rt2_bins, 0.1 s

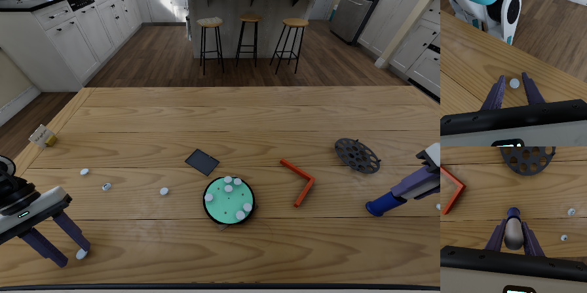R 340 -497 127, 0 0 -100, -16 -99 0, 37. L 215 375 40, -44 -37 -82, -64 76 0, 42. Base. Head 0 50. Camera 147 0 546, 64 0 -77, 0 -100 0

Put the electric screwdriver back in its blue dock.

0 128 128 128 128 128 128 146 128 128 128 128 128 128 171 128 128 128 128 128
